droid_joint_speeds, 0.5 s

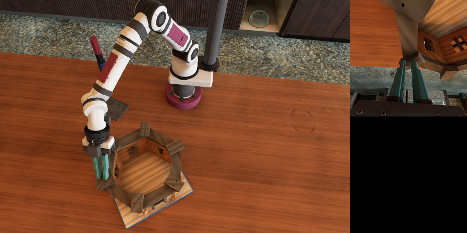R joints 30 29 94 17 38 -57, 488 -208 195, 49 1 -87, 4 100 3, 12. Camera 707 46 936, -53 -6 -85, -12 99 0

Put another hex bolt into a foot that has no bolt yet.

[0.00, -0.03, -0.02, -0.05, 0.06, 0.02, 0.85]
